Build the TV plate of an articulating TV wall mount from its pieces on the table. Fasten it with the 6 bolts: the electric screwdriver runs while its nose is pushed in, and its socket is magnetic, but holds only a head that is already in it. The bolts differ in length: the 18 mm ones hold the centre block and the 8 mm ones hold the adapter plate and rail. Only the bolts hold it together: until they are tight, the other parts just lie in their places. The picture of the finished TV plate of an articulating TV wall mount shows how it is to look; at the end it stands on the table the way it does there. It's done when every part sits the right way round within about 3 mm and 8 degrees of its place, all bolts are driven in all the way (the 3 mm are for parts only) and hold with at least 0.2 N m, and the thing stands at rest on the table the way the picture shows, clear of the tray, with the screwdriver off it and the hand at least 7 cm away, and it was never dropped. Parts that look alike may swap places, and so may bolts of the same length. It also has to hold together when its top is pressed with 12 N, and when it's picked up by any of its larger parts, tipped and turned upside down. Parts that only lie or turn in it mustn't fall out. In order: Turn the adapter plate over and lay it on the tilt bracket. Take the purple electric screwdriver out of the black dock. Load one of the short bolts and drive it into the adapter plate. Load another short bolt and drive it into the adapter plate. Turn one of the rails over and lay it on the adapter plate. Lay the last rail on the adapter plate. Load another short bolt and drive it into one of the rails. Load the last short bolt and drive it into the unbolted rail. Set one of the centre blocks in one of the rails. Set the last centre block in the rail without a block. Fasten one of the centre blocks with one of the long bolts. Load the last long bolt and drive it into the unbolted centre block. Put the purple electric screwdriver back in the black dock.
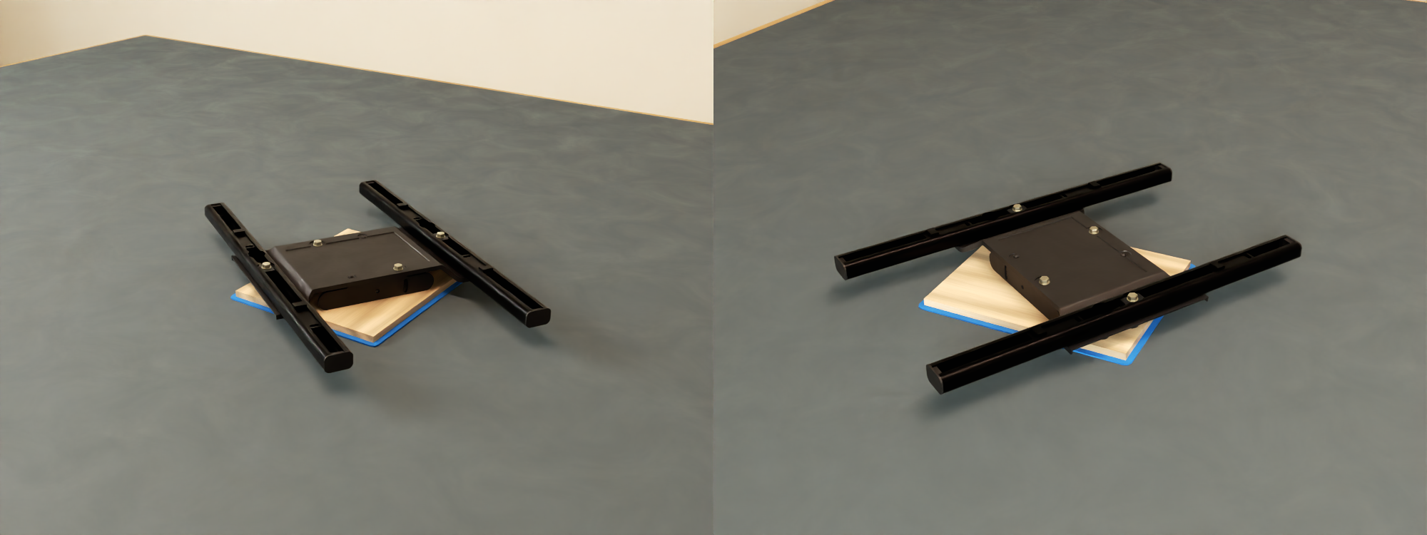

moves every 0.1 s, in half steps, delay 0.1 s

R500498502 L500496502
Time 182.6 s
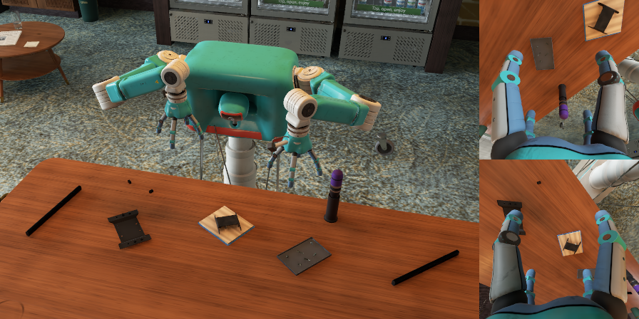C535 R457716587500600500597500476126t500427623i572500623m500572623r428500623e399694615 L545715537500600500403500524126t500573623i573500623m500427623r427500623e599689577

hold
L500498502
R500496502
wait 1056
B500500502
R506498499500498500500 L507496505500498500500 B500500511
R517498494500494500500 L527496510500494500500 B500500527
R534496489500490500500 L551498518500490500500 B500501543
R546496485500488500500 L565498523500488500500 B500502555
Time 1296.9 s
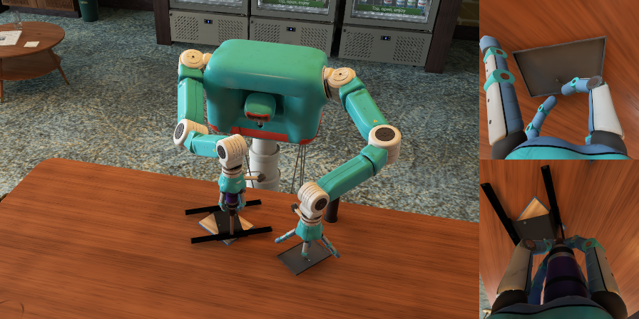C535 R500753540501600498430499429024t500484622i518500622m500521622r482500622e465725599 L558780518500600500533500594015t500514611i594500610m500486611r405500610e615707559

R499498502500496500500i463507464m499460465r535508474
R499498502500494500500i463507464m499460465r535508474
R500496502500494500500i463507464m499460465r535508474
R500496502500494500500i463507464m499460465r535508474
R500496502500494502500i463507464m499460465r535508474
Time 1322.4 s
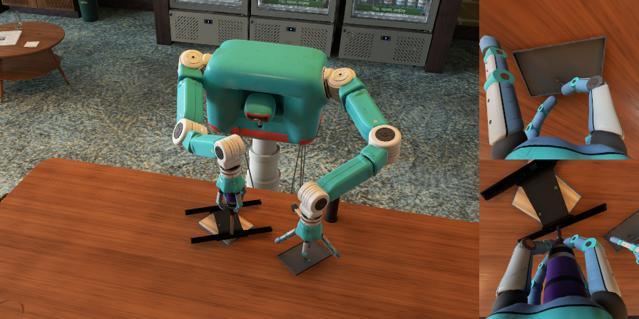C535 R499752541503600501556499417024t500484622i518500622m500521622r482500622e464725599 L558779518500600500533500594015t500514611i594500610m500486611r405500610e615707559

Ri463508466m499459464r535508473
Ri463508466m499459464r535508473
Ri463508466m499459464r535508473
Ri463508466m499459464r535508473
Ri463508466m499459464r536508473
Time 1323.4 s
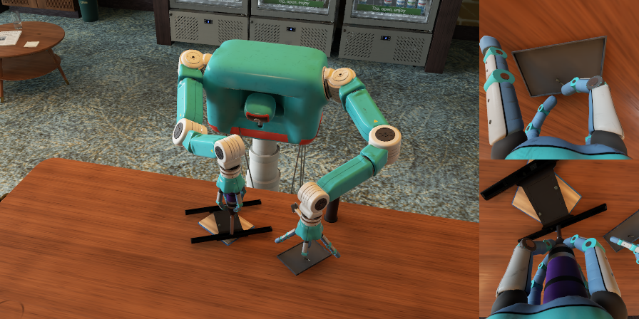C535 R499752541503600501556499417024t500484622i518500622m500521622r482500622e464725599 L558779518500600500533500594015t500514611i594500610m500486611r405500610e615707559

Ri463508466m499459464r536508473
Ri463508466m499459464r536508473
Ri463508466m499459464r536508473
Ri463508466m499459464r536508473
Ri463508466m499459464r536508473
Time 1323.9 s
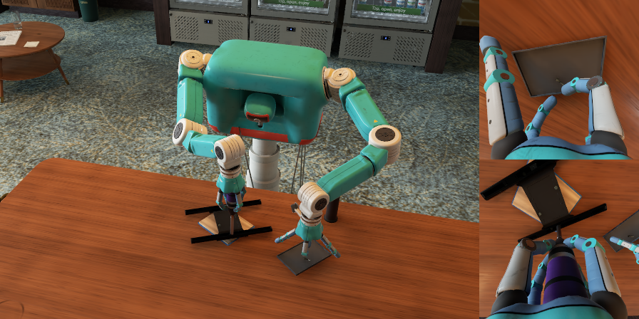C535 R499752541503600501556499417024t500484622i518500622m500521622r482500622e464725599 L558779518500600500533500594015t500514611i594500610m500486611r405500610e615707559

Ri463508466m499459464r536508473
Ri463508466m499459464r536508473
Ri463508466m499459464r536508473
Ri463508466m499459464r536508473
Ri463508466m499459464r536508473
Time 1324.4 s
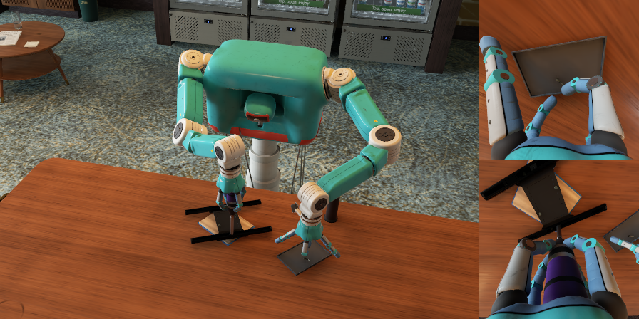C535 R499752541503600501556499417024t500484622i518500622m500521622r482500622e464725599 L558779518500600500533500594015t500514611i594500610m500486611r405500610e615707559

R500496502500498500500i463508466m499459464r536508473
R500498502500496500500i463508466m499459464r536508473
R500498502500496500500i463508466m499459464r536508473
R500496502500496500500i463508466m499459464r536508473
R500496502500496500500i463508466m499459464r536508473
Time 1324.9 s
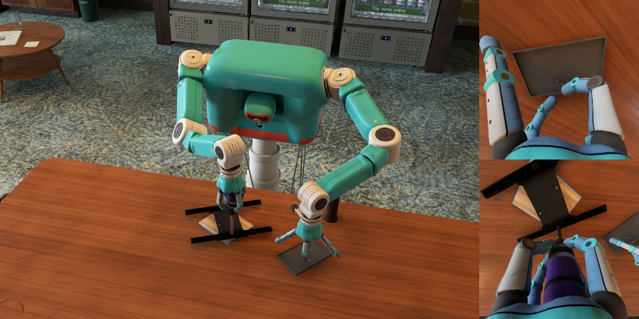C535 R499752541503600501558499419024t500484622i518500622m500521622r482500622e464725599 L558779518500600500533500594015t500514611i594500610m500486611r405500610e615707559

R500498502500494500500i463508466m499459464r536508473
Ri463508466m499459464r536508473
R499496502500496500500i463508466m499459464r536508473
R499496502500496500500i463508466m499459464r536508473
R500496502500494500500i463508466m499459464r536508473
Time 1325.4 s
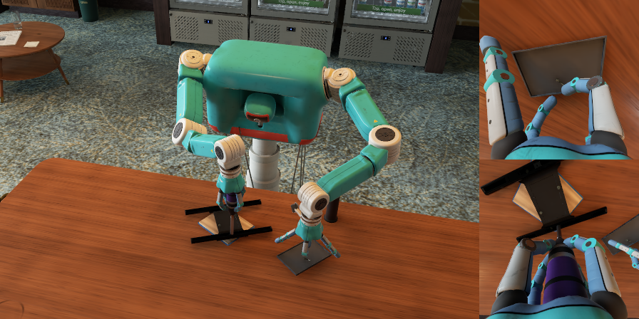C535 R499752541503600501562499421024t500484622i518500622m500521622r482500622e464724599 L558780518500600500533500594015t500514611i594500610m500486611r405500610e615707559

Ri463508466m499459464r536508473
R500498502500496500500i463508466m499459464r536508473
R500498502500494500500i463508466m499459464r536508473
Ri463508466m499459464r536508473
R500496502500496500500i463508466m499459464r536508473
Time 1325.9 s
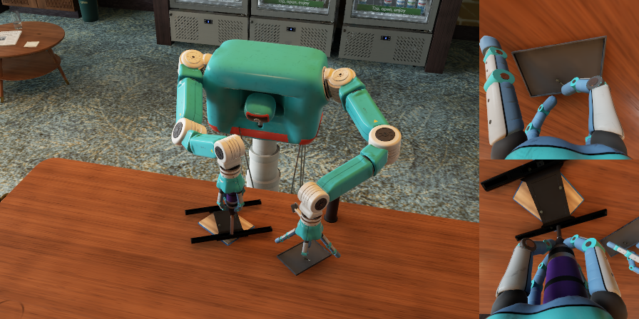C535 R499753541503600501565499424024t500484622i518500622m500521622r482500622e463724599 L558779518500600500533500594015t500514611i594500610m500486611r405500610e615707559

R500496502500494500500i463508466m499459464r536508473
Ri463508466m499459464r536508473
R500498502500496500500i463508466m499459464r536508473
R500496502500494500500i463508466m499459464r536508473
R500496502500494500500i463508466m499459464r536508473
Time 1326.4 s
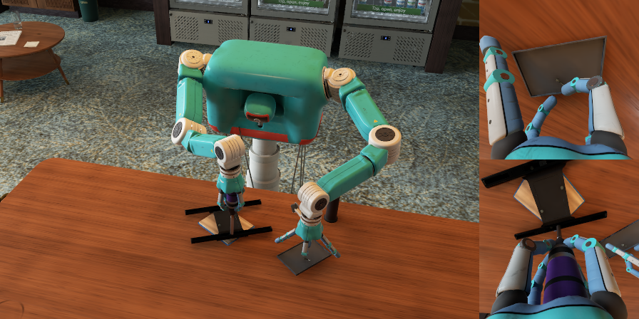C535 R499753541503600501568499427024t500484622i518500622m500521622r482500622e463724599 L558779518500600500533500594015t500514611i594500610m500486611r405500610e615707559

R500498502500496500500i463508466m499459464r536508473
R500498502500496500500i463508466m499459464r536508473
R500496502500496500500i463508466m499459464r536508473
R500496502500496500500i463508466m499459464r536508473
R500496502500494500500i463508466m499459464r536508473
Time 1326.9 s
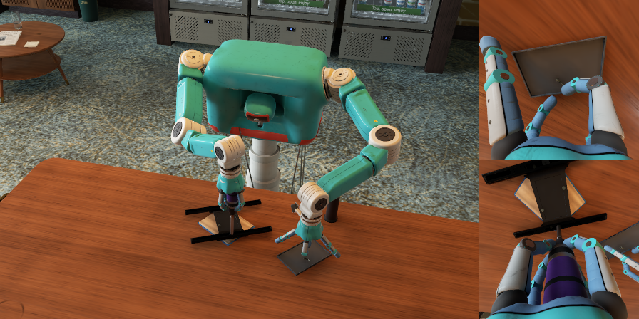C535 R499752541502600501571499430024t500484622i518500622m500521622r482500622e463724599 L558779518500600500533500594015t500514611i594500610m500486611r405500610e615707559

R499498502500494500500i463508466m499459464r536508473
R499496502500496500500i463508466m499459464r536508473
R500496502500496500500i463508466m499459464r536508473
R500498502500496500500i463508466m499459464r536508473
R500498502500494500500i463508466m499459464r536508473
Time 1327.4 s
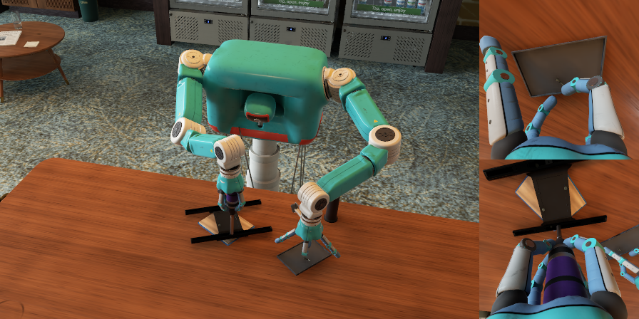C535 R499753541503600501574499433024t500484622i518500622m500521622r482500622e463724598 L558779518500600500533500594015t500514611i594500610m500486611r405500610e615707559

Ri463508466m499459464r536508473
R500496502500496502500i463508466m499459464r536508473
R500496502500494502500i463508466m499459464r536508473
R500496502500494500500i463508466m498459464r536508473
R499498502500496500500i463508466m498459464r536508473
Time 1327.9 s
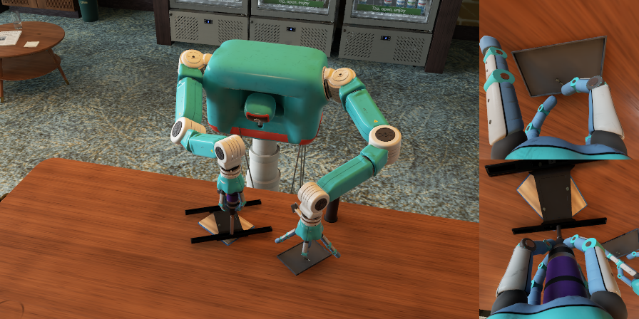C535 R499752541502600501578499437024t500484622i518500622m500521622r482500622e463723598 L558779518500600500533500594015t500514611i594500610m500486611r405500610e615707559

R500498502500496500500i463508466m498459464r536508473
R500496502500496500500i463508466m498459464r536508473
R500496502500496500500i463508466m498459464r536508473
R500496502500494500500i463508466m498459464r536508473
R500498502i463508466m498459464r536508473
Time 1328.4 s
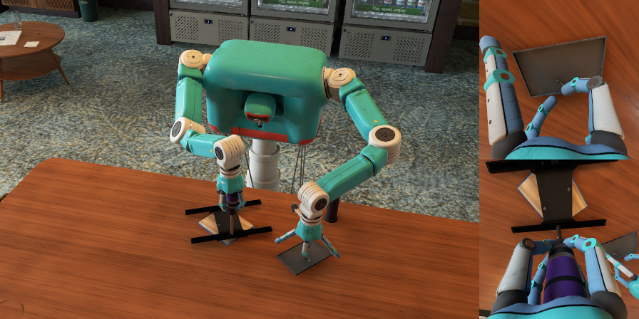C535 R499753541503600501580499440024t500484622i518500622m500521622r482500622e462723598 L558779518500600500533500594015t500514611i594500610m500486611r405500610e615707559

R500498502500496502500i463508466m498459464r536508473
R500496502500494502500i463508466m498459464r536508473
R500496502500494500500i463508466m498459464r536508473
R499496502500496500500i463508466m498459464r536508473
R499498502500496500500i463508467m498459464r536508473
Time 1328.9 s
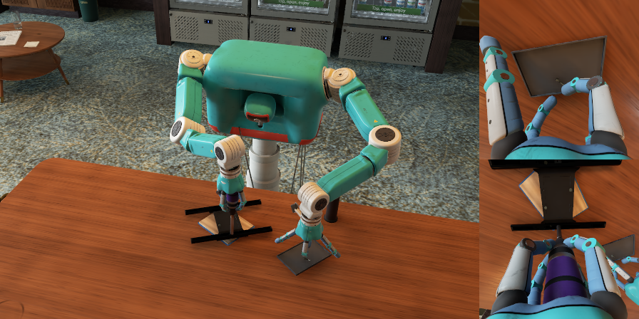C535 R499752541502600502583499444024t500484622i518500622m500521622r482500622e462723598 L558779518500600500533500594015t500514611i594500610m500486611r405500610e615707559

R500496502500496500500i463508467m498459464r536508473
R500496502500496500500i463508467m498459464r536508473
R500496502500494502500i463508467m498459464r536508473
R500498502500494502500i463508467m498459464r536508473
R500496502500496500500i463508467m498459464r536508473
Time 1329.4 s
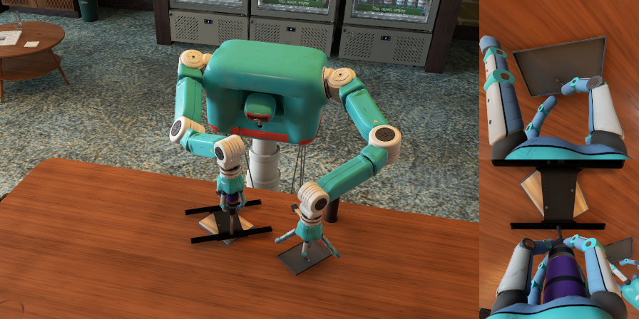C535 R499752541502600502585499447024t500484622i518500622m500521622r482500622e462723598 L558779518500600500533500594015t500514611i594500610m500486611r405500610e615707559

R499496502500496500500i463508467m498459464r536508473
R500498502500496500500i463508467m498459464r536508473
R500498502500496500500i463508467m498459464r536508473
Ri463508467m498459464r536508473
Ri463508467m498459464r536508473
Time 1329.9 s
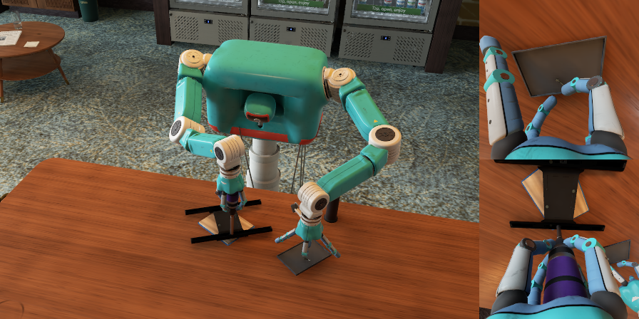C535 R499753541503600502587499451024t500484622i518500622m500521622r482500622e462723598 L558779518500600500533500594015t500514611i594500610m500486611r405500610e615707559

Ri463508467m498459464r536508473
Ri463508467m498459464r536508473
Ri463508467m498459464r536508473
Ri463508467m498459464r536508473
Ri463508467m498459464r536508473
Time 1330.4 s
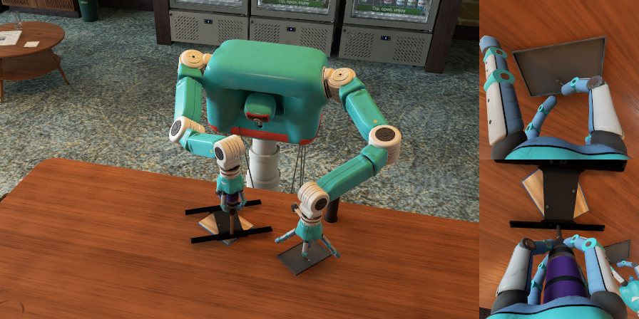C535 R499753541503600502587499451024t500484622i518500622m500521622r482500622e462723598 L558779518500600500533500594015t500514611i594500610m500486611r405500610e615707559

Ri463508467m498459464r536508473
Ri463508467m498459464r536508473
Ri463508467m498459464r536508473
Ri463508467m498459464r536508473
R500502502i463508467m498459464r536508473
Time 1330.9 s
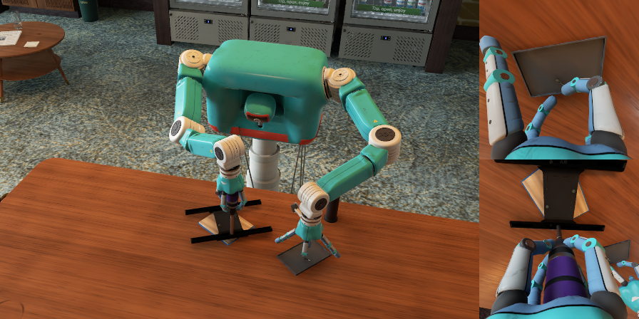C535 R499753541502600502587499451024t500484622i518500622m500521622r482500622e462723598 L558779518500600500533500594015t500514611i594500610m500486611r405500610e615707559

R500504502i463508467m498459464r536508473
Ri463508467m498459464r536508473
R500504502i463508467m498459464r536508473
Ri463508467m498459464r536508473
R500504502i464508467m498459464r536508473
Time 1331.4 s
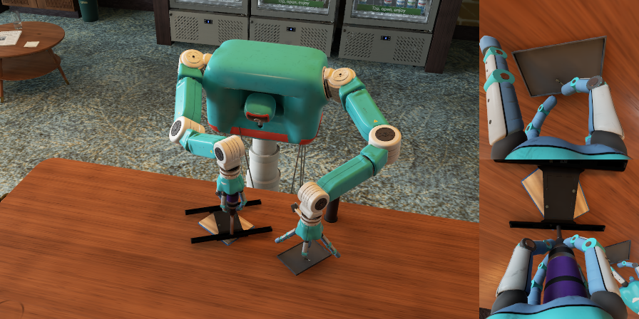C535 R499753541502600502587499451024t500484622i518500622m500521622r482500622e462723598 L558779518500600500533500594015t500514611i594500610m500486611r405500610e615707559

R500504502i464508467m498459464r536508473
Ri464508467m498459464r536508473
R500504502i464508467m498459464r536508473
Ri464508467m498459464r536508473
R500506502i464508467m498459464r536508473
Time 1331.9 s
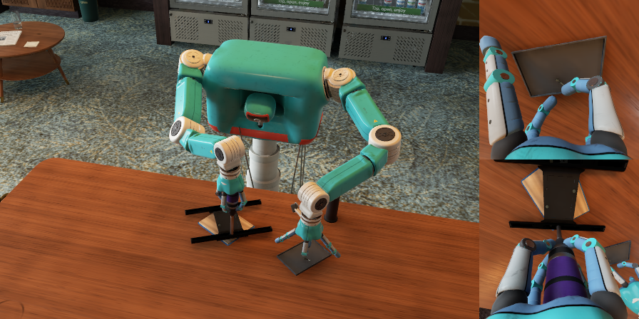C535 R499753541502600502587499451024t500484622i518500622m500521622r482500622e462723598 L558779518500600500533500594015t500514611i594500610m500486611r405500610e615707559

Ri464508467m498459464r536508473
Ri464508467m498459464r536508473
Ri464508467m498459464r536508473
Ri464508467m498459464r536508473
Ri464508467m498459464r536508473
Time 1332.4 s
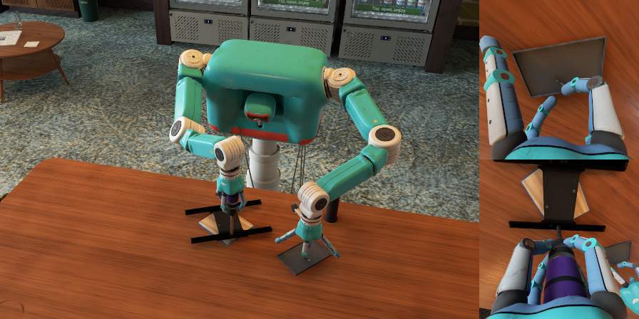C535 R499753541502600501587499451024t500484622i518500622m500521622r482500622e462723598 L558780518500600500533500594015t500514611i594500610m500486611r405500610e615708559

Ri464508467m498459464r536508473
Ri464508467m498459464r536508473
Ri464508467m498459464r536508473
Ri464508467m498459464r536508473
Ri464508467m498459464r536508473
